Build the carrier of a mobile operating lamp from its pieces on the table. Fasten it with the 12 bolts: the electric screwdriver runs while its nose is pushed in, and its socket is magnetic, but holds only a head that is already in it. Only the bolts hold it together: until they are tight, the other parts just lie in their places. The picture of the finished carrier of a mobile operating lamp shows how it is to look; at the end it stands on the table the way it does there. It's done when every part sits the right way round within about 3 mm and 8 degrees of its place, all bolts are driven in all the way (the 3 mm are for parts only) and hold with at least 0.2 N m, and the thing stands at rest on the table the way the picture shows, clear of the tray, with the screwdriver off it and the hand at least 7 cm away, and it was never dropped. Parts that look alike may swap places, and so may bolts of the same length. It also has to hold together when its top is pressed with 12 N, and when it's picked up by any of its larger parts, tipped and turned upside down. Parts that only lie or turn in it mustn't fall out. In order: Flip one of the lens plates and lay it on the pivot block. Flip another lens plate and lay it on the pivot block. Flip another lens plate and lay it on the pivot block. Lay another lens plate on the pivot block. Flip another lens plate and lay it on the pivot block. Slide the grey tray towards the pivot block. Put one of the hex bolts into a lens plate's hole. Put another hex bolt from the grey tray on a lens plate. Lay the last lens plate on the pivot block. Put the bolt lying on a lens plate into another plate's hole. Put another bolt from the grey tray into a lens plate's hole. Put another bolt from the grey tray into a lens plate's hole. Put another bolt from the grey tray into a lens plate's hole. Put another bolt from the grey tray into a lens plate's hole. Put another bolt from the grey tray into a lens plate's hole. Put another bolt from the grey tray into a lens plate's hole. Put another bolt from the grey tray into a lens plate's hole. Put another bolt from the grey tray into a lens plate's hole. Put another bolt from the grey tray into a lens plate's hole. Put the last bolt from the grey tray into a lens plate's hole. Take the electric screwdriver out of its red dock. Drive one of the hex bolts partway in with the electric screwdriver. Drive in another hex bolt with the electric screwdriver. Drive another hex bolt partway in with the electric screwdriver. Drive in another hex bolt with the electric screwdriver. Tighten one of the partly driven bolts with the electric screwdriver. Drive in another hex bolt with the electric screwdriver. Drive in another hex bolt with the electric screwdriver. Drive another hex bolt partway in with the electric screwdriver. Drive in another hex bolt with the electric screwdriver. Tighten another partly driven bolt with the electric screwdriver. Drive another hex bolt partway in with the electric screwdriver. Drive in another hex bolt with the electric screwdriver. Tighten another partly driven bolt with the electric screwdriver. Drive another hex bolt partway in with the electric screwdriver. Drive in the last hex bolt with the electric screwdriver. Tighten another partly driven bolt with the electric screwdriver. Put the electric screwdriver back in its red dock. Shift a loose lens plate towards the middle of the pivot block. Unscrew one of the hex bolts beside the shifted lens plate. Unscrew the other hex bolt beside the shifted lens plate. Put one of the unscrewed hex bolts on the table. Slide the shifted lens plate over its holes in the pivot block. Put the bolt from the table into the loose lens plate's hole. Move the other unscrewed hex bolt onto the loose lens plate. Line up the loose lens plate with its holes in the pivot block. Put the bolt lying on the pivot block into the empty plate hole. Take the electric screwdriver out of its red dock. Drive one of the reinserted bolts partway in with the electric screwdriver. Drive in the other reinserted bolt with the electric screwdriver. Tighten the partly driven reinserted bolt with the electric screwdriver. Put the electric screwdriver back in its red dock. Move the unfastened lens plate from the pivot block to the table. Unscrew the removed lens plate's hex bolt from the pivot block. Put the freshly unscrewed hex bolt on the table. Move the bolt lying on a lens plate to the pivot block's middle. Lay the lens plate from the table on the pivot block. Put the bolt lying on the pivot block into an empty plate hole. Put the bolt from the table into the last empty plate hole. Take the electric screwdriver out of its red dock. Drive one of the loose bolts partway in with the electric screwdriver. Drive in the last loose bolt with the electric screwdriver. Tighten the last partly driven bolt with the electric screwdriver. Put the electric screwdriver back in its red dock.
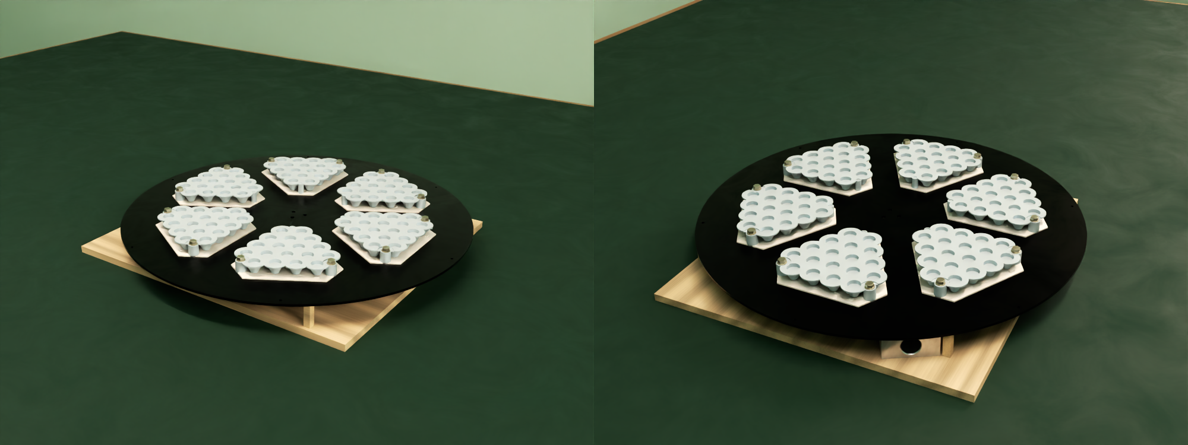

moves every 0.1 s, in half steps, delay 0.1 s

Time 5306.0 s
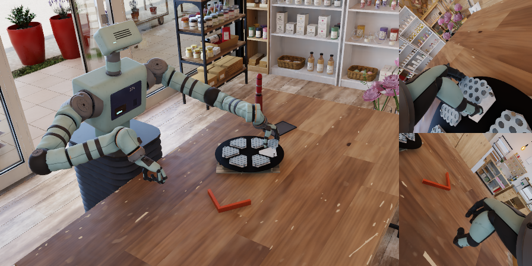C529 R444717553502600500589498454018t514518591i514560592m505536562e351683546 L564734641503600492428497430070t513501604i518417606m503420605e503697688

hold
hold
hold
hold
